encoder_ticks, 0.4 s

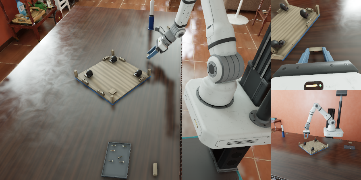R joints 80 41 120 82 43 -143, 287 -446 41, 69 -4 -72, -17 -98 -11, 46. Torso joints 455. Base. Camera 486 645 776, -7 -73 -68, -99 10 0
2963,2516,3419,2986,2536,416,46,455,0,0,2048

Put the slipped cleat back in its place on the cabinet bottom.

2950,2515,3398,2919,2565,678,39,455,0,0,2048
